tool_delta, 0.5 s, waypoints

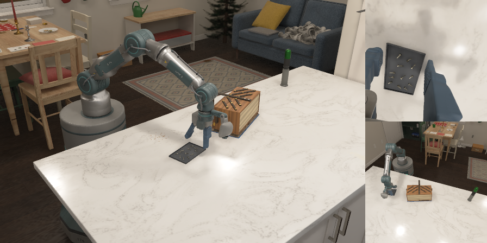R 89 876 1426, -1 100 0, 78 0 -63, 85. Base. Camera 1674, -1 47 88, 100 1 0

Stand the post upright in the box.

R501499512500500499500
